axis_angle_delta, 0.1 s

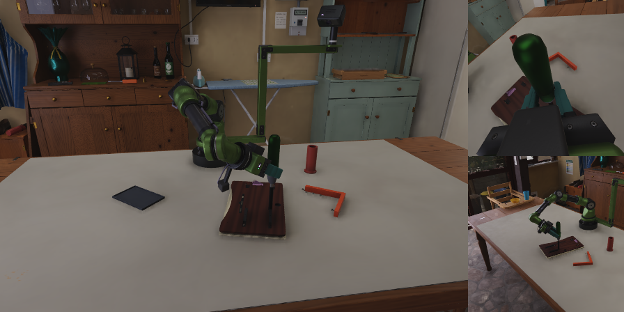R 470 132 149, -42 75 -51, 88 48 -2, 33. Camera 1257 -93 507, -92 14 -36, 15 99 0

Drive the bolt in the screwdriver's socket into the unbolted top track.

position: 0.0 -0.1 -0.4; rotation: 0.95 0.15 -0.29 0.2; gripper: 0.0
